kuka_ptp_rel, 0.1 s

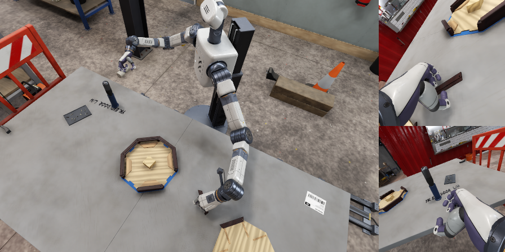R joints 38 41 -24 99 88 -61 30, 578 -135 129, -18 79 -58, 97 25 4, 20, tips 17 22 106, 17 71 107, 7 43 74, -10 40 66, -21 39 59. L joints -17 60 56 60 76 -81 -53, 315 777 11, 0 0 -100, -100 0 0, 19, tips 17 -23 106, 17 -71 108, 7 -44 74, -10 -40 66, -21 -39 59. Torso joints 556. Base. Camera 490 940 1048, -18 -51 -84, -96 26 5

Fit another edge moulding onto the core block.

R: GRIP(20.2)
L: GRIP(18.8)
